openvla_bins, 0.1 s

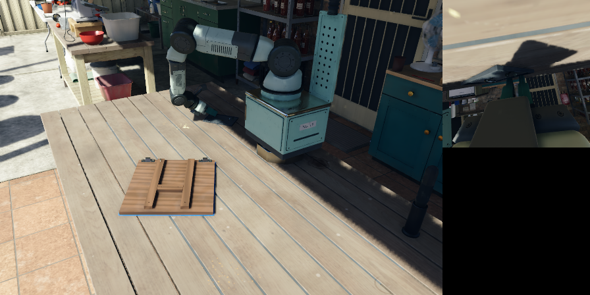R -39 -171 1721, 68 27 68, -56 -41 72, 13. Camera 729, 0 -87 -49

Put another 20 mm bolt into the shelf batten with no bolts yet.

128 129 128 128 128 128 35
